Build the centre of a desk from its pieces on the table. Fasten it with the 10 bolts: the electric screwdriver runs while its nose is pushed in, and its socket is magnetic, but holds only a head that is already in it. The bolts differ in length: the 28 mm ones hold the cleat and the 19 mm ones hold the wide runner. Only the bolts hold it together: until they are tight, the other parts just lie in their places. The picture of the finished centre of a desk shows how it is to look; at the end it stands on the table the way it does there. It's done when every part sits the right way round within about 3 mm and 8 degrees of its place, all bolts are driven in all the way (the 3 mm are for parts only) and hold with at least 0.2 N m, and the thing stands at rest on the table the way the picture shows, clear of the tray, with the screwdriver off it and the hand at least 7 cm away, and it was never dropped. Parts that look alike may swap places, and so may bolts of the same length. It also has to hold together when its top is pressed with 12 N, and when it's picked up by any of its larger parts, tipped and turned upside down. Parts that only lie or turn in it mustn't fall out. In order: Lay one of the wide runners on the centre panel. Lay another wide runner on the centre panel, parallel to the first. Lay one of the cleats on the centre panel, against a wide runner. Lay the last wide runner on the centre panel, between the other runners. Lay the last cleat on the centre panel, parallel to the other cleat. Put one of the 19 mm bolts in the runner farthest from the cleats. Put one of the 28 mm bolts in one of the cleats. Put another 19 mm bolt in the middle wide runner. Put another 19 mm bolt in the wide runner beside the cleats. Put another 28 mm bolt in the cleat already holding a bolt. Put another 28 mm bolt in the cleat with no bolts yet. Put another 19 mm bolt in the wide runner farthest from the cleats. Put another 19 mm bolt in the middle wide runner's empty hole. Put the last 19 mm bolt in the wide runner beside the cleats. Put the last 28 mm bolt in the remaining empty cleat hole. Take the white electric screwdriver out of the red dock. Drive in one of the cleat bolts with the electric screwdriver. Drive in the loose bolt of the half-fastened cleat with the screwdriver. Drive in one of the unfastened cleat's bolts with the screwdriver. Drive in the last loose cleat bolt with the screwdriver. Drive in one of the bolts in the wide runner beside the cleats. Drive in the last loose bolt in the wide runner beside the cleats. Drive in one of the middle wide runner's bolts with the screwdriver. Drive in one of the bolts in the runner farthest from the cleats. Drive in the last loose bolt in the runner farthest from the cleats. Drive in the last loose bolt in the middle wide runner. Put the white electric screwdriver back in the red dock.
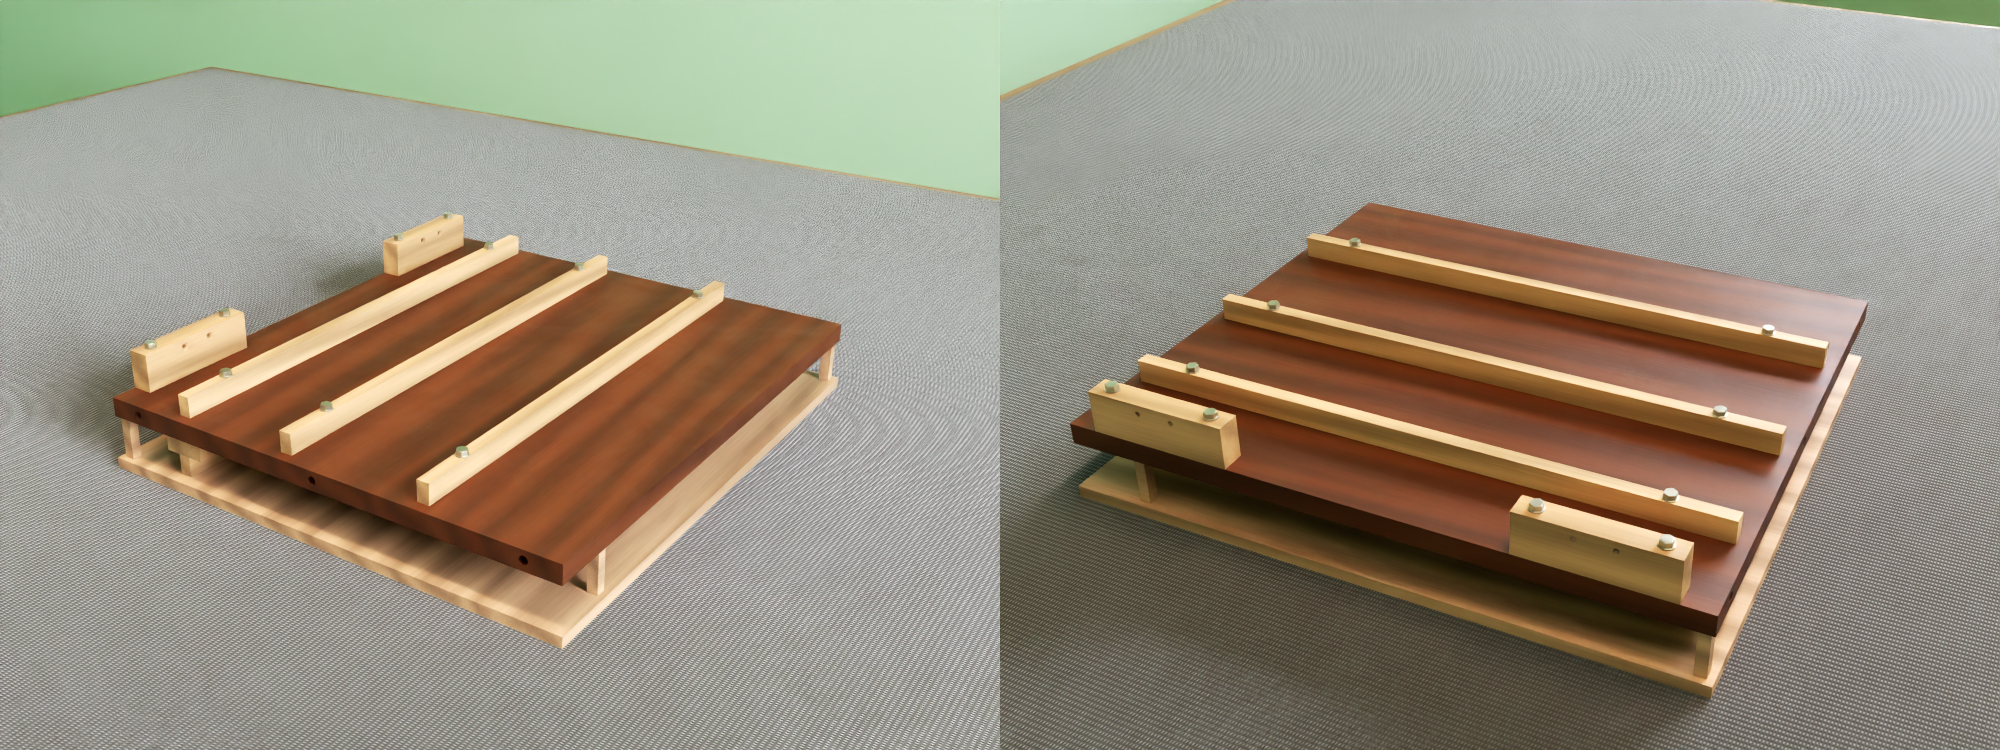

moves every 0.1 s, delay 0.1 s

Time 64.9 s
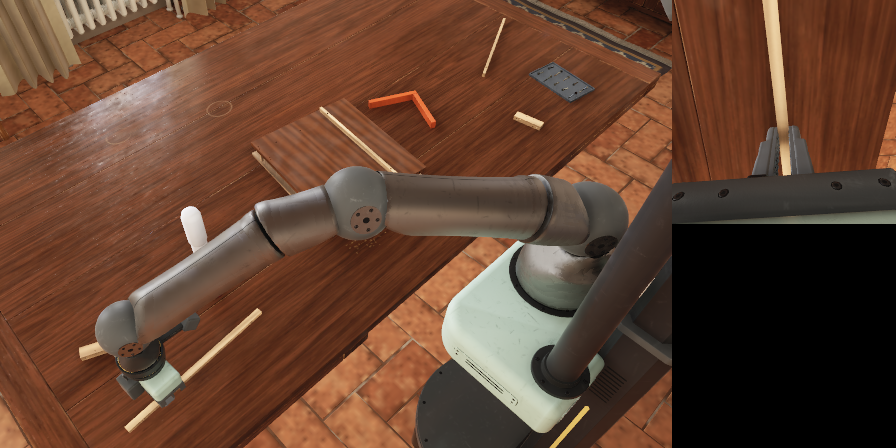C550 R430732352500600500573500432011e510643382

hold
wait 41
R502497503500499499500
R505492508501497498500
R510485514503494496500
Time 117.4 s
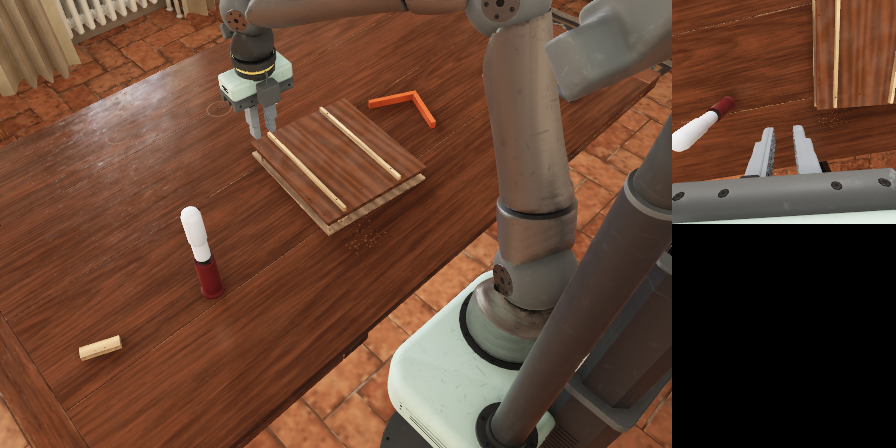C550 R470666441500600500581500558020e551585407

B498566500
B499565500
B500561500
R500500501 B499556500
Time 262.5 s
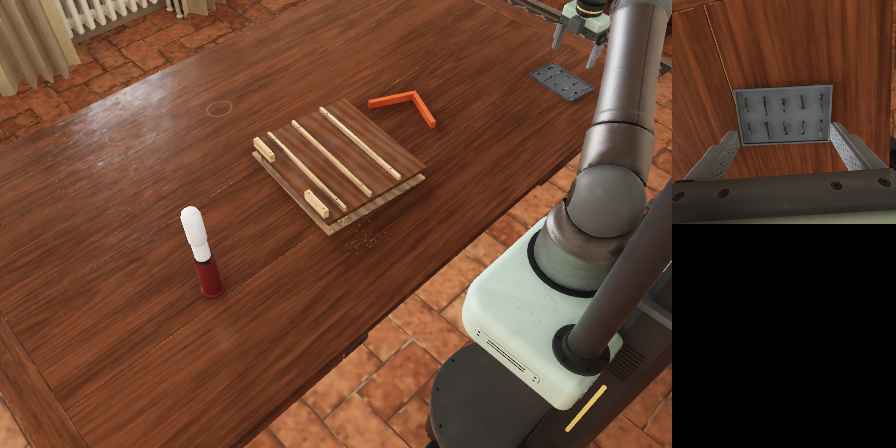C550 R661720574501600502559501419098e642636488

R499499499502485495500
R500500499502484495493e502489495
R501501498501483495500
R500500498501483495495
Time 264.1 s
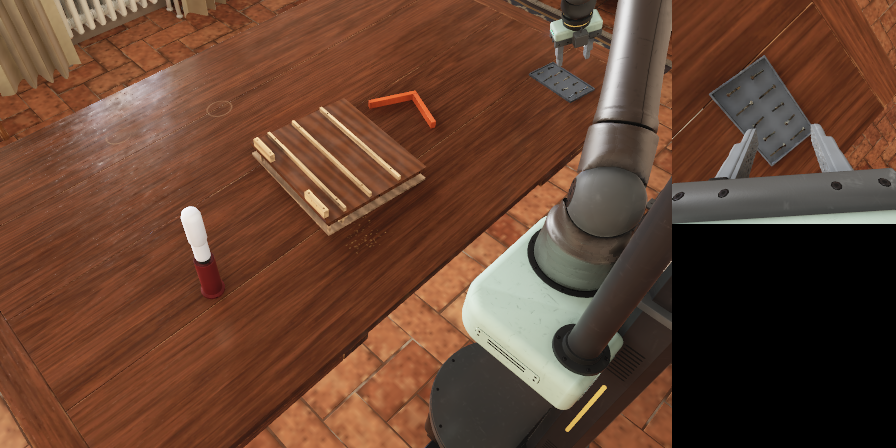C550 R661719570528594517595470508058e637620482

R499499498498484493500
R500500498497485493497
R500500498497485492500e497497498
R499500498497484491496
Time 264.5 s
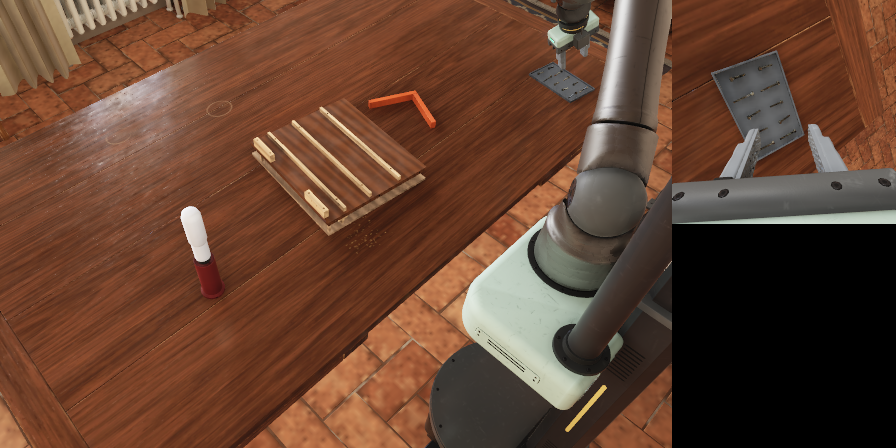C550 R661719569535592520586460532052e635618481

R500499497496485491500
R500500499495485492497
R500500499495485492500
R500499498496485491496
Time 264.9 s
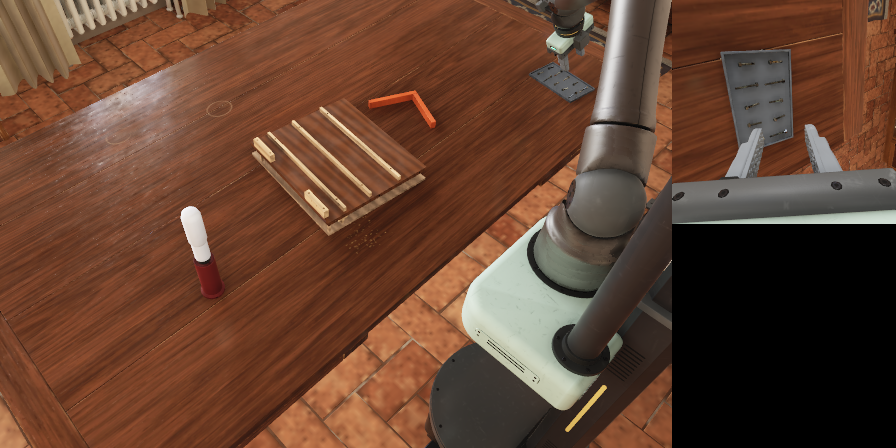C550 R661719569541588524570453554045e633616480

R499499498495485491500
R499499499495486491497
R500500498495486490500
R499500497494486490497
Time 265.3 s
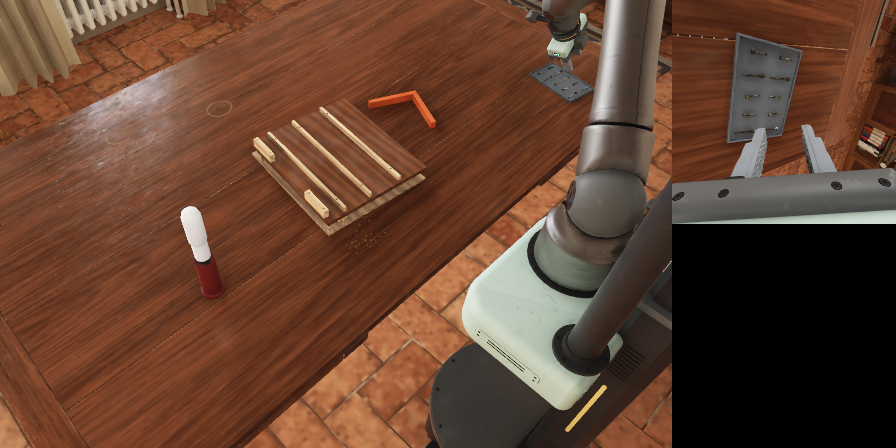C550 R661719568549583528545449573038e628614480

R499500498494486491500
R500499499494487491496e496498500
R499499498494487490500
R499499498493487490497
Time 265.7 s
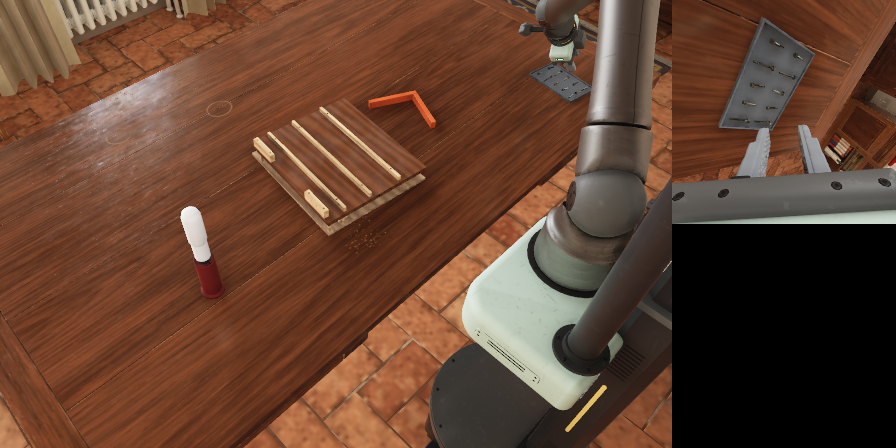C550 R660718567554578531521452585031e625613480

R499499498493487490500
R500499498493487490496
R498500498493487490500
R499500498493488489497
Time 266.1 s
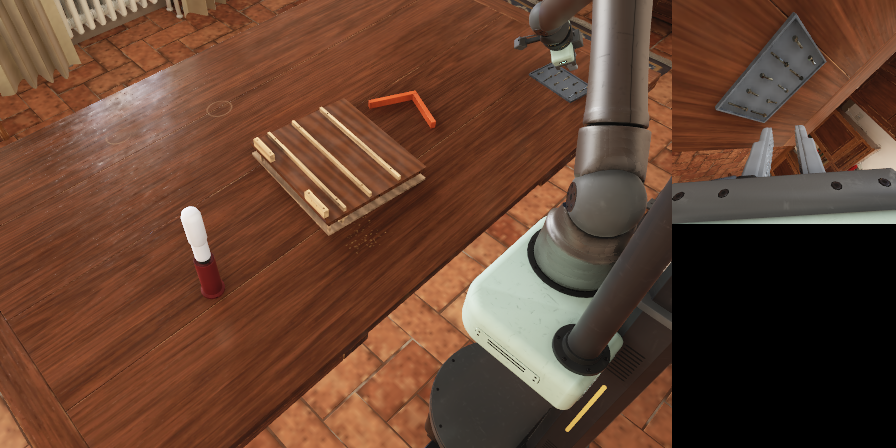C550 R660718566559574533499460592024e623613480

R499500498492488489500
R499501498492488489500
R500503498492489489500
R499506498491489489500e496505504
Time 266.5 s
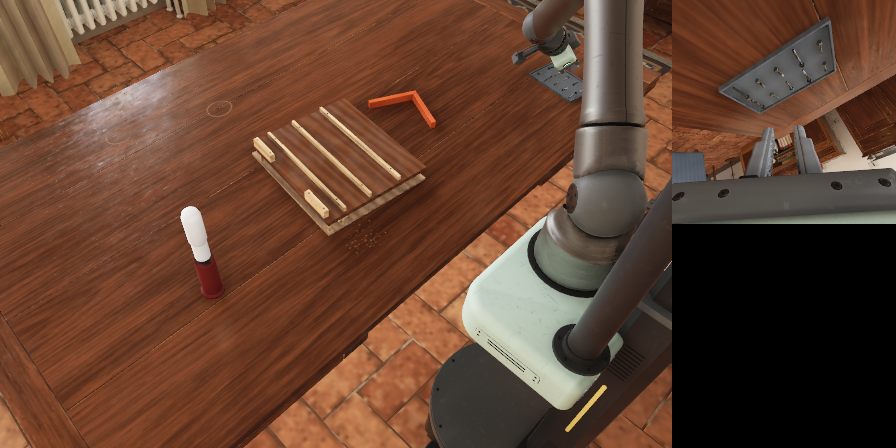C550 R659718565564568536475473593021e619613481

R499509498491489489500
R500512498492490489503
R499515499493491491500
R500517499494493493496
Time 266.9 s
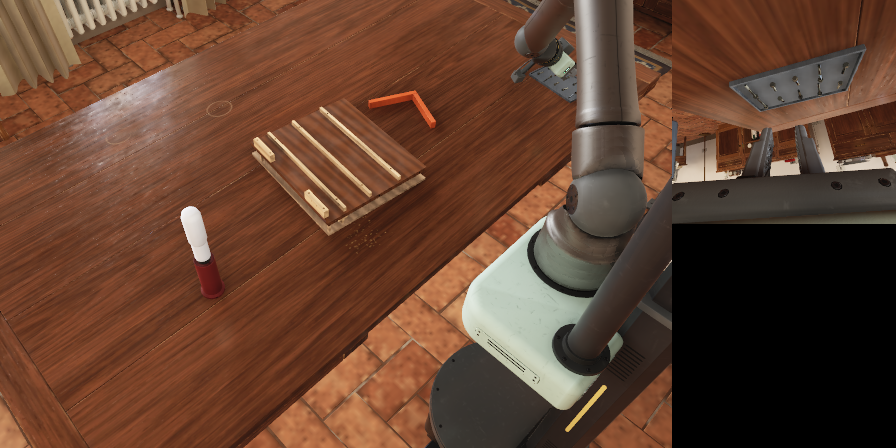C550 R659723564569562538458492590024e616616484

R500519499496496495500
R499518500498498497500
R499514499499499498500
R500510499
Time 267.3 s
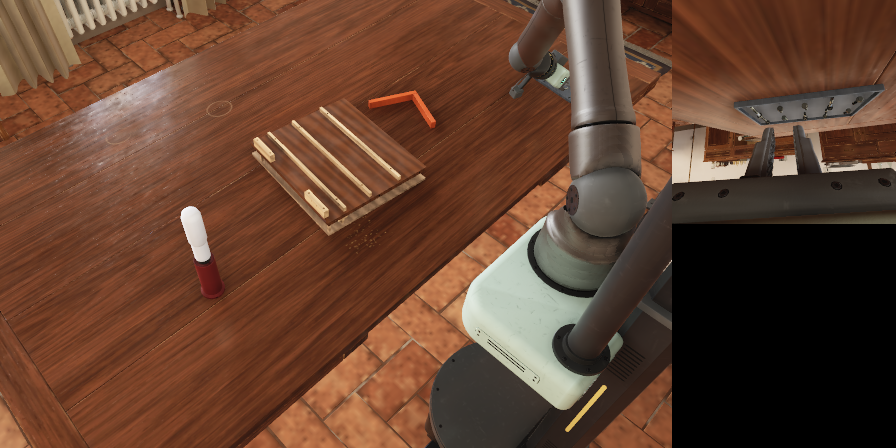C550 R659731564571559539452500588020e614622487

R501505500
R501502500
hold
hold
hold
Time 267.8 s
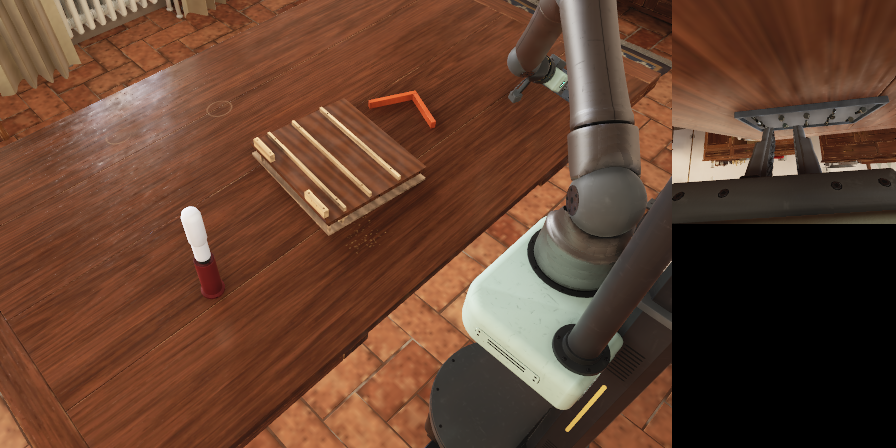C550 R659733564571559539452500588020e613625489

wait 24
R500500500500500500494
R501502500
R501503501
R501504500
R501505499
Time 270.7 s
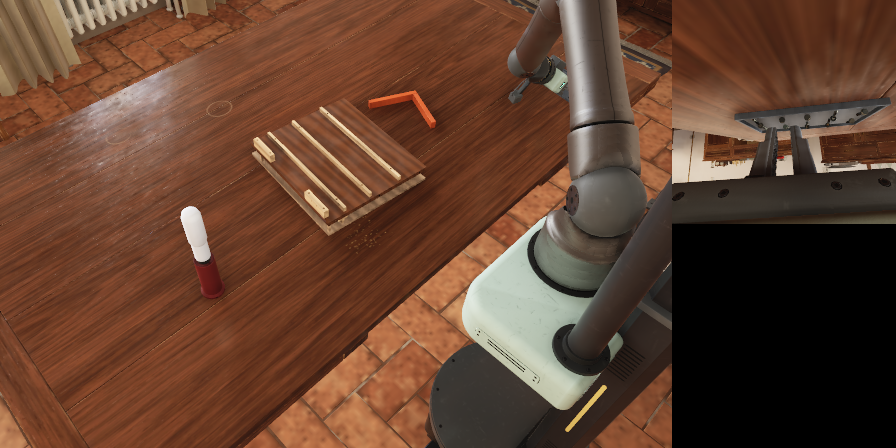C550 R659734564571559539452500588014e613625489

R500505500
R499504501
R500503500
R501502500
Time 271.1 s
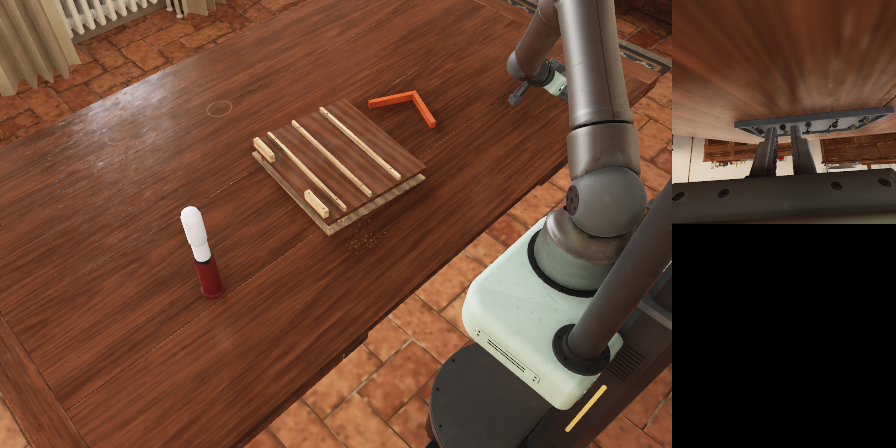C550 R659736564571559539452500588014e613627490

hold
R500501500500500500486
hold
hold
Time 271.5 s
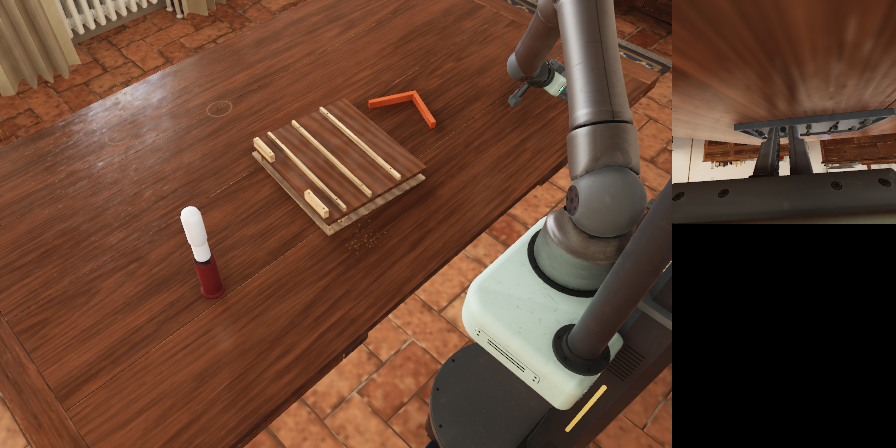C550 R660736564571559539452500588006e613627490

hold
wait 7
R500498500
R500493501
R500486501
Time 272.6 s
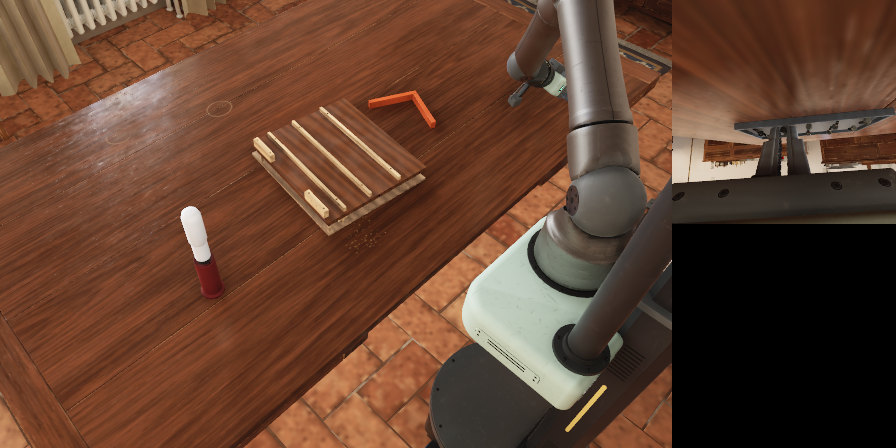C550 R660735564571559539452500588006e613626489

R500481500
R500483500e505487493
R500489500
R501495500
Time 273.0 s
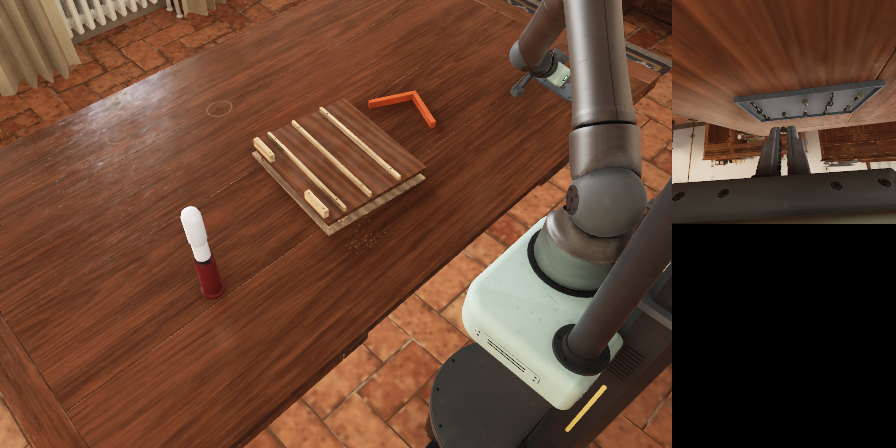C550 R660728564571559539452500588006e614622487

hold
R500499500
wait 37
R498499500500500501500
R492494498499500502500
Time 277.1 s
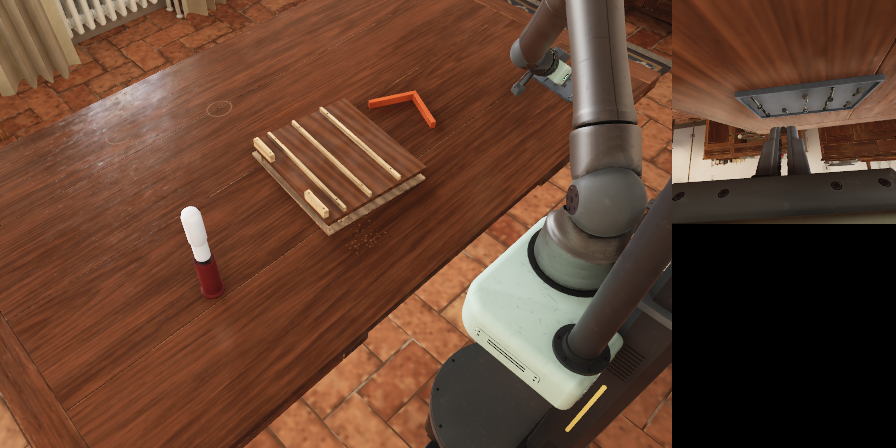C550 R660728564571559539452500588006e614621486

R484488495497499504500
R475482493495500506500
R467478491494500507500
R460479491494500509500
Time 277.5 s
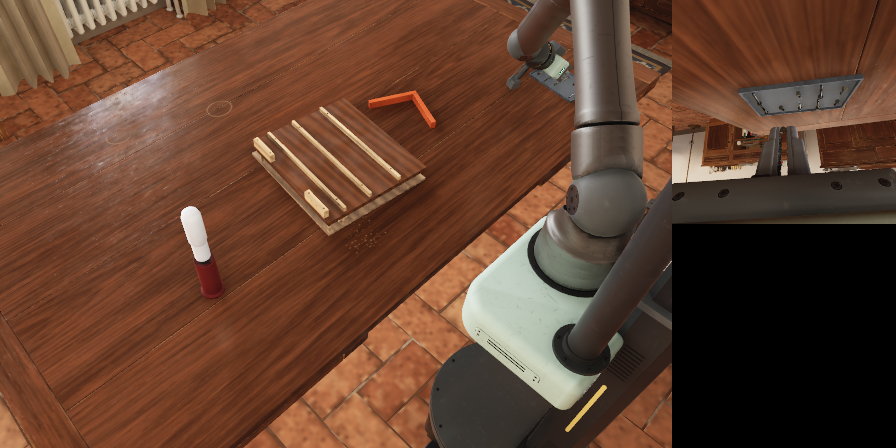C550 R653722562567565537451500587006e614615483

R455483490493500510500
R451490489492499511500
R449495487492499512500e503492492
R448498486492500512500
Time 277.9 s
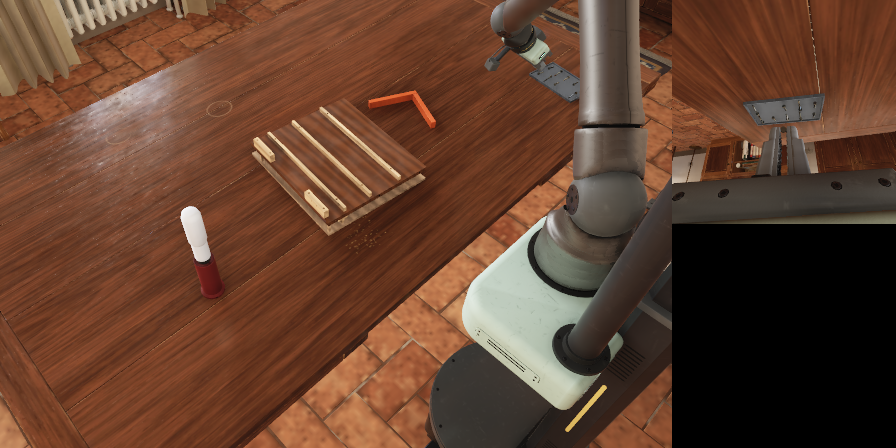C550 R633715558556577530450502587006e612607476

R448498487491500512500
R445498488491499512500
R445498488492499512500
R445498488492500512500
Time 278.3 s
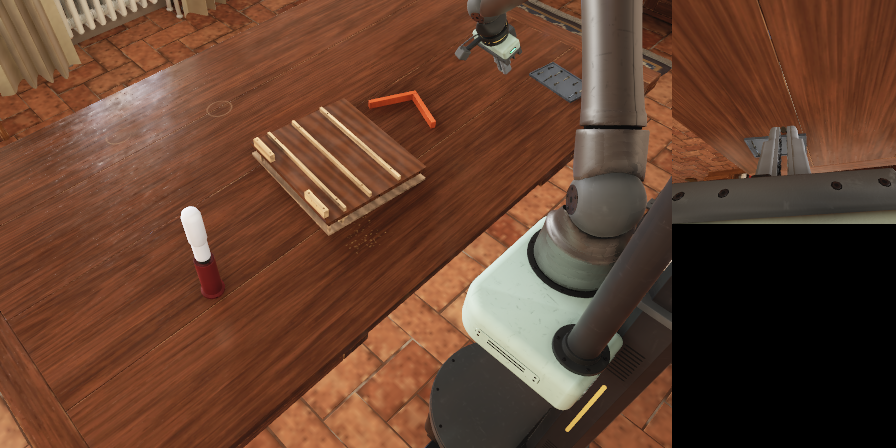C550 R606713552538590519449504586006e612605475

R445498487491500513500
R446497487492499513500e501507506
R447497488492499512500
R447498488492499512500
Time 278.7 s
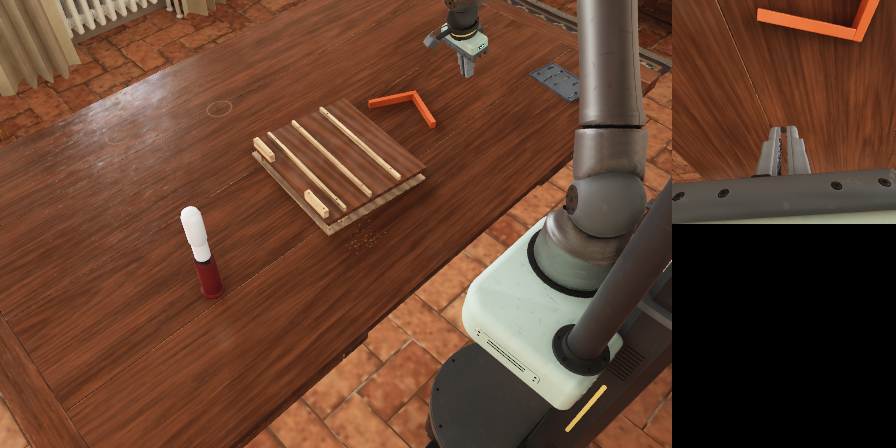C550 R584712547523597510447504585006e611607476

R447498487492499512500
R446496487492499513500
R445495488492500513500
R446495487493500512500
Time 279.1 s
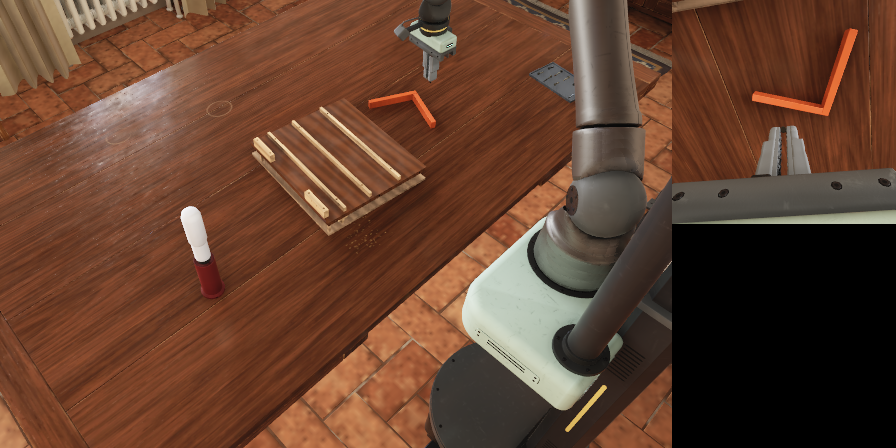C550 R560711542504600498445504584006e608611480

R446495487493499512500
R448495488492499513500
R448496488492499513500
R446499488493499513500e489522512
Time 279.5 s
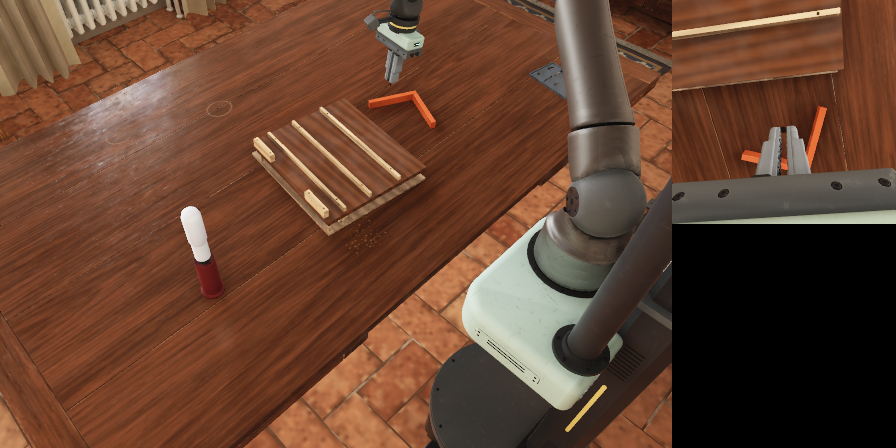C550 R536708537485598486444503583006e603618484

R447502488493499512500
R450505488493500512500
R456509489494500511500
R466513493496500508500
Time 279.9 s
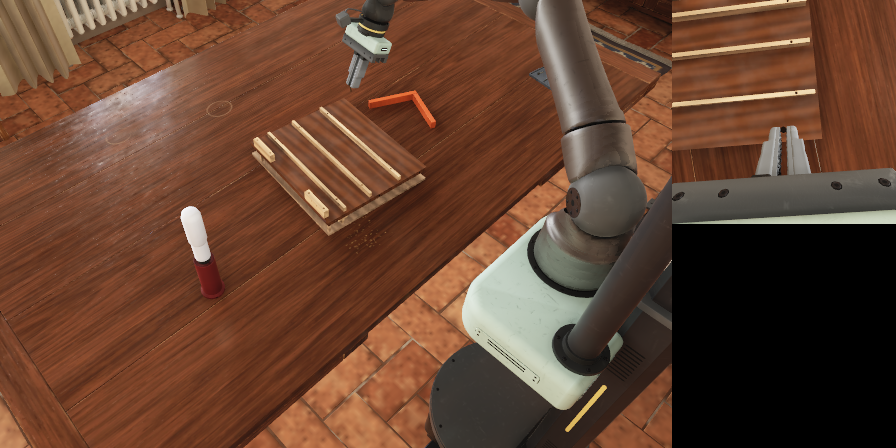C550 R512709531468591475442502582006e597628489

R476516496497500506500
R488518497
R496518499
R500514499
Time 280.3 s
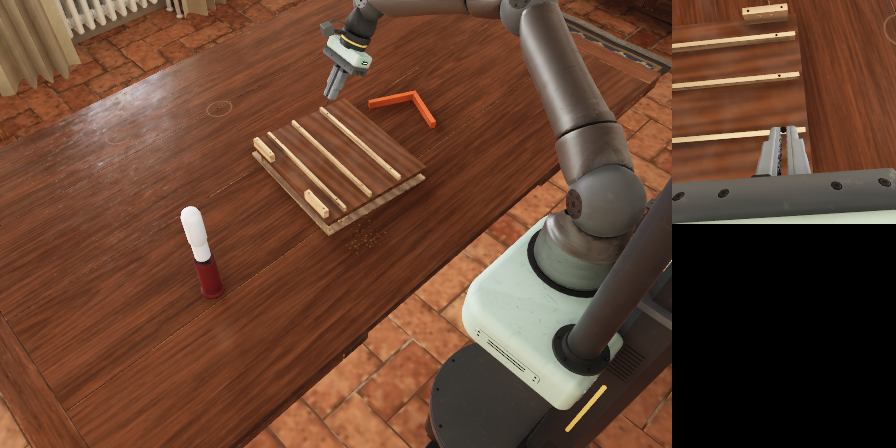C550 R501716529460587471442500582006e592637492

R501509499
R502505500
R501503501
hold
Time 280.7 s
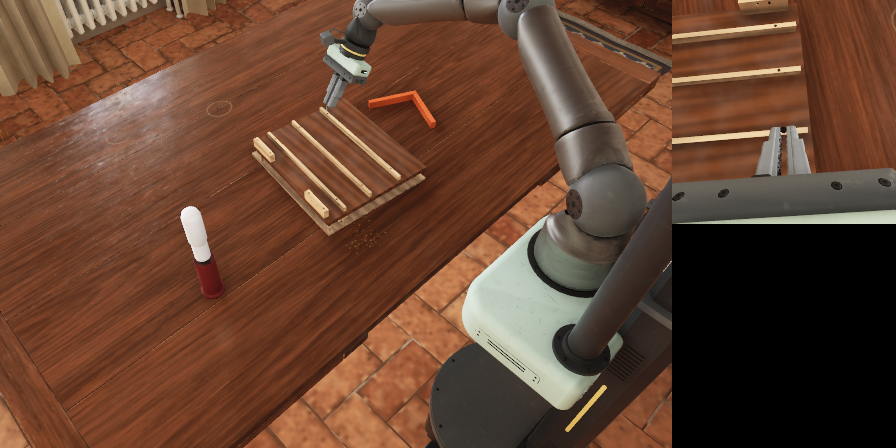C550 R501720529460587471442500582006e592639493

hold
hold
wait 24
R500501499
R500504499
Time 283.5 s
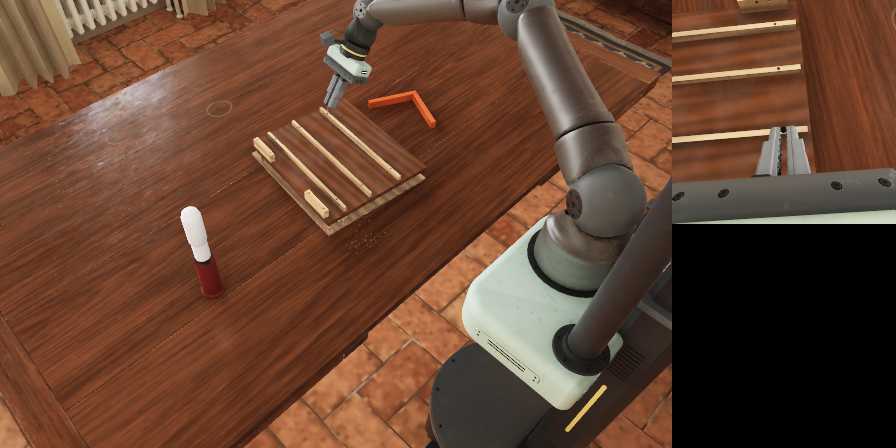C550 R501721529460587471442500582006e592639493

R500504500
R500502500
hold
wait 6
R500502500
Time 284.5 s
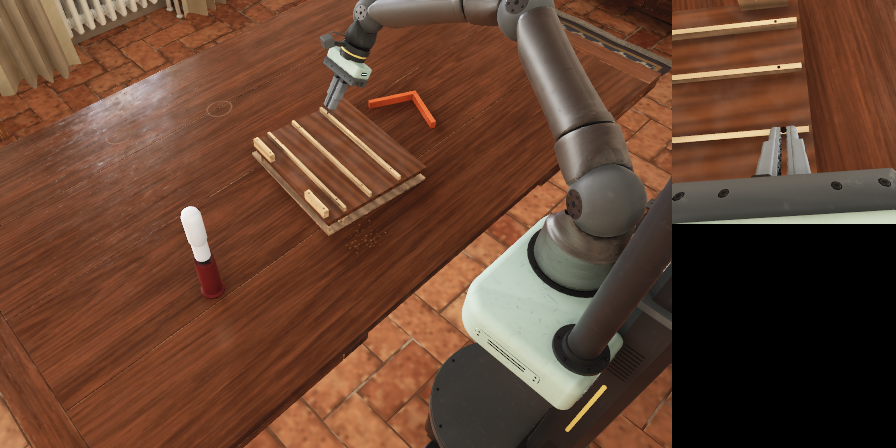C550 R502722529460587471442500582006e592640493

R500504500
R500504500
R500502500
R500501500
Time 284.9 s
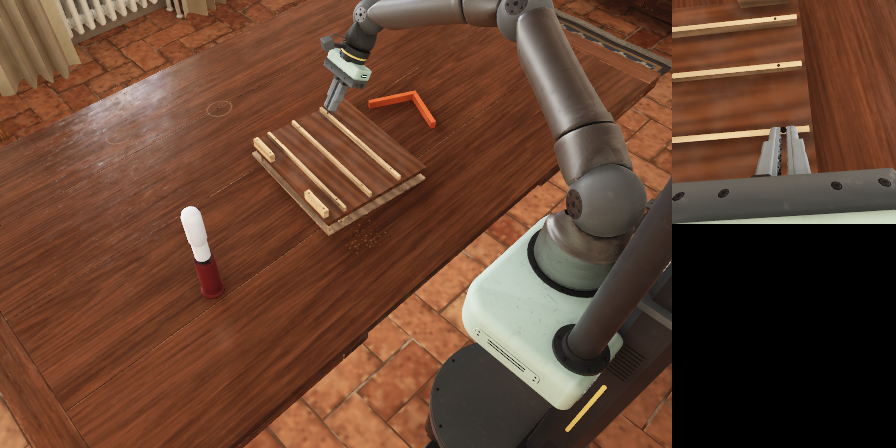C550 R502723529460587471442500582006e592640493

R500502500
R500503500
R500503500
R500503500
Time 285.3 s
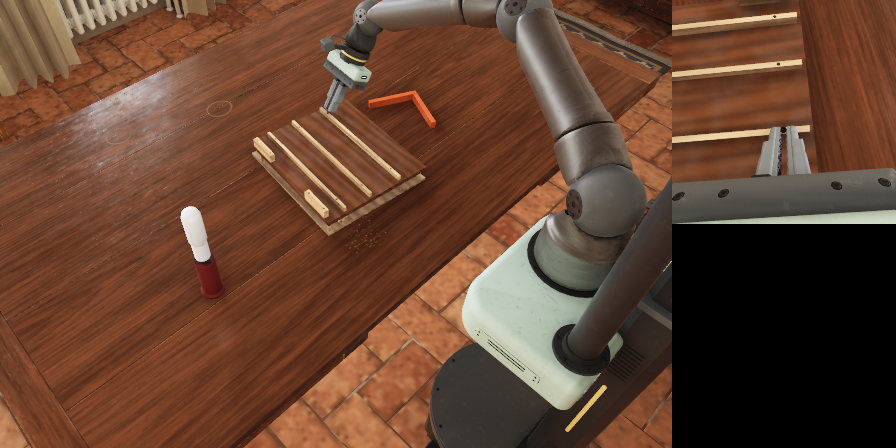C550 R502724529460587471442500582006e592641493

R500504500
R500504500
R500503500
hold
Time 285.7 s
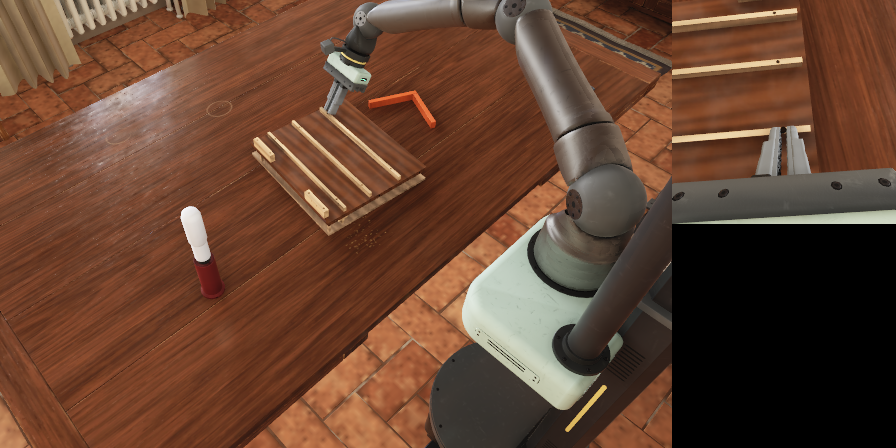C550 R501725529460587471442500582006e592642493

hold
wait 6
R500501500500500500514
R500501500500500500505
hold
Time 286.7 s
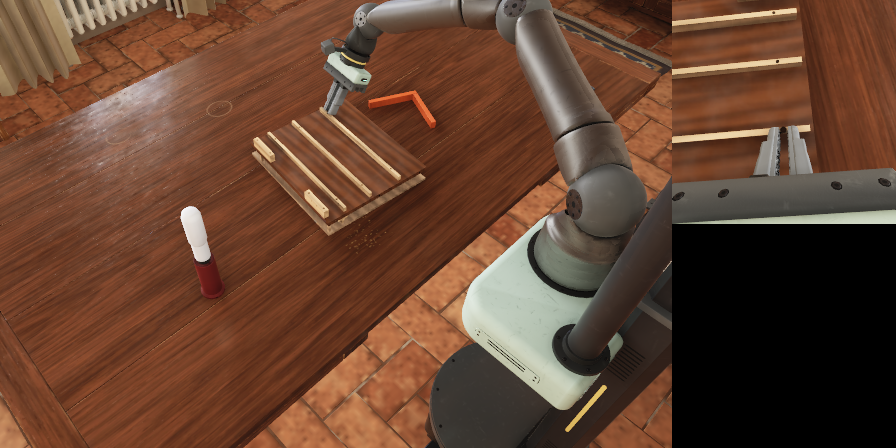C550 R501726529459587471442500582020e592642494

hold
R500499500
R501496500
R502492501
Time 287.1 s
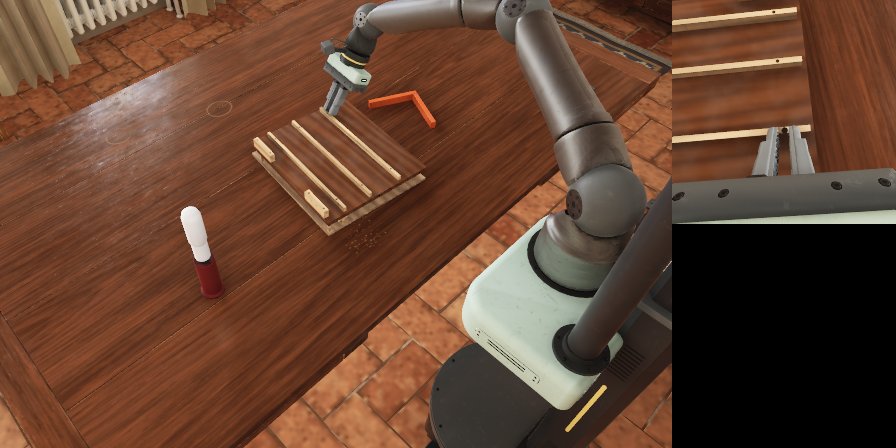C550 R501726529459587471442500582011e592642494

R502488502
R502483502
R502477502
R502477502
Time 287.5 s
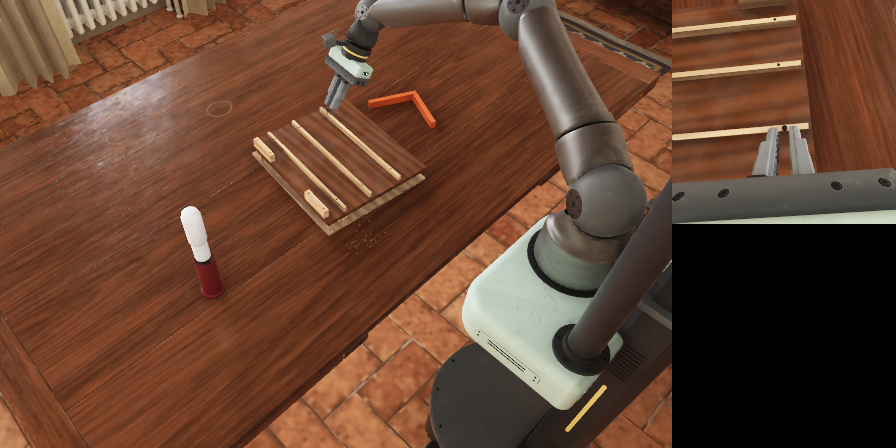C550 R502720530459587472442500582011e593639493

R501481502
R501487501
R500494500
hold
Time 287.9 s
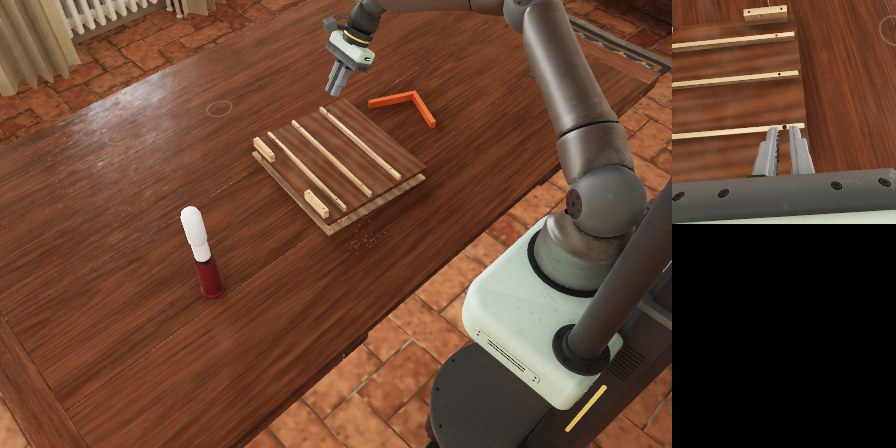C550 R503712530459587472442500582011e594635491

hold
hold
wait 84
B500497500
B500488500
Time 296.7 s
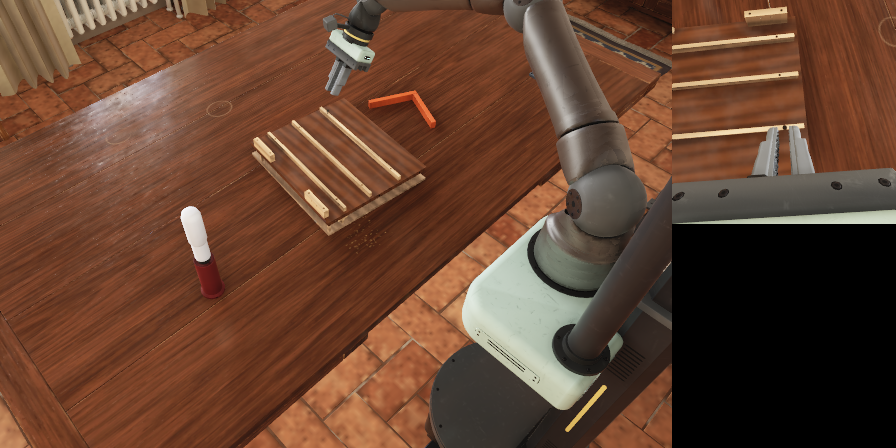C550 R503712530459587471442500582011e593635491

B500475500
B500461500
B501451500
B501444500
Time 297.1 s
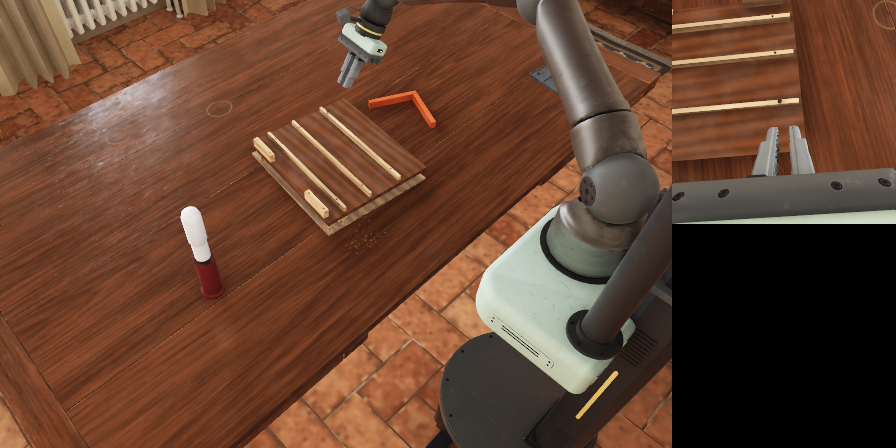C550 R513712539459587472442500582011e601635498

B500441500
B500443500
B500448501
B500457501
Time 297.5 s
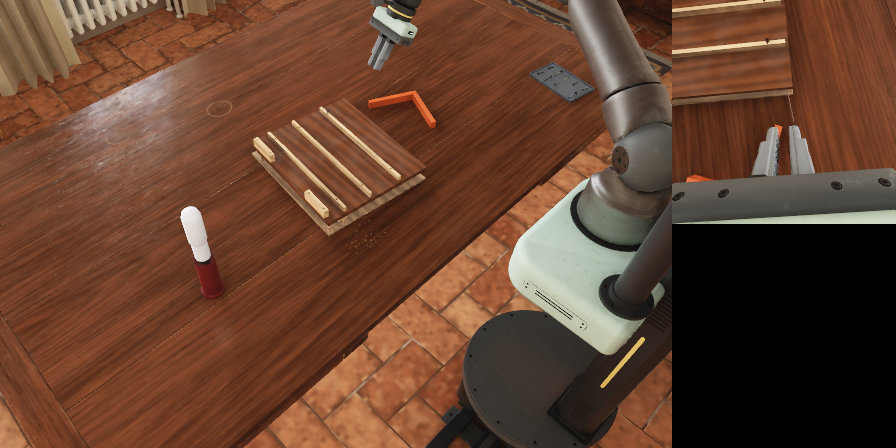C550 R534712558459587471442500582011e624635519

B500467500
B500481500
hold
hold
